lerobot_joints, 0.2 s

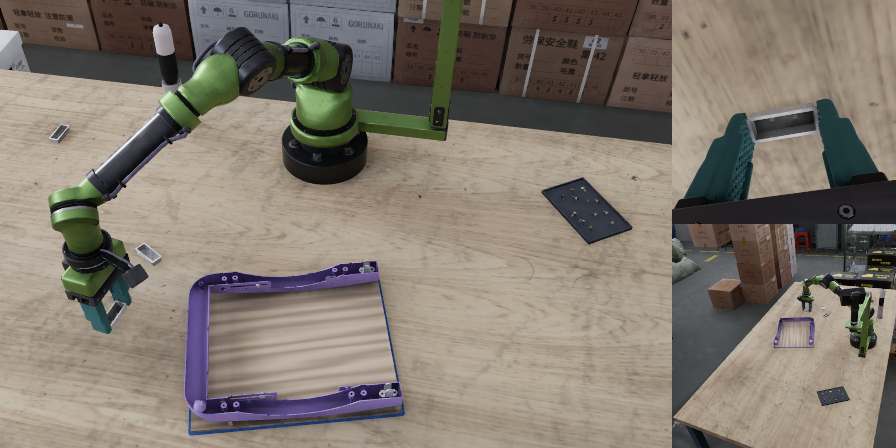R joints 10 54 -31 71 9 74 34, 475 -247 41, 1 2 -100, 99 -16 1, 49. Camera 1114 230 961, -69 -13 -71, -18 98 0
{"j1.pos": 10.5, "j2.pos": 54.0, "j3.pos": -31.2, "j4.pos": 70.7, "j5.pos": 8.7, "j6.pos": 74.5, "j7.pos": 33.8, "grip.pos": 52}

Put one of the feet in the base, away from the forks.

{"j1.pos": 8.6, "j2.pos": 48.3, "j3.pos": -31.1, "j4.pos": 74.4, "j5.pos": 5.2, "j6.pos": 76.3, "j7.pos": 29.4, "grip.pos": 41}
